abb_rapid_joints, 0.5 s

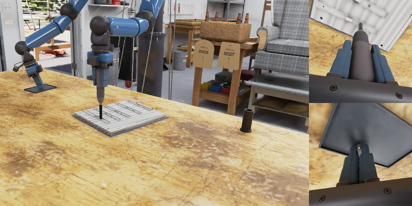R joints 20 30 31 9 -79 -157, 470 -321 781, -24 24 -94, -72 -70 0, 6. L joints 4 27 68 0 -95 0, 595 251 934, 0 0 -100, -7 100 0, 31. Torso joints 810. Base. Camera 1426 1058 1244, -79 -52 -32, -56 83 5
T_ROB_R: MoveAbsJ [19.7,30.0,30.6,8.6,-79.1,-156.8], vmax, fine, tool0;
T_ROB_R: g_MoveTo 6.4;
T_ROB_L: MoveAbsJ [4.1,27.1,67.6,0.2,-94.7,-0.2], vmax, fine, tool0;
T_ROB_L: g_MoveTo 31.4;
Set_torso [810.2];
Set_base [0.0,0.0,0.0];

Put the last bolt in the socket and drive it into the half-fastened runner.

T_ROB_R: MoveAbsJ [19.6,30.4,30.1,8.6,-78.9,-156.7], vmax, fine, tool0;
T_ROB_R: g_MoveTo 6.3;
T_ROB_L: MoveAbsJ [4.1,26.9,66.8,0.2,-93.7,-0.2], vmax, fine, tool0;
T_ROB_L: g_MoveTo 0.1;
Set_base [0.0,-0.1,0.0];
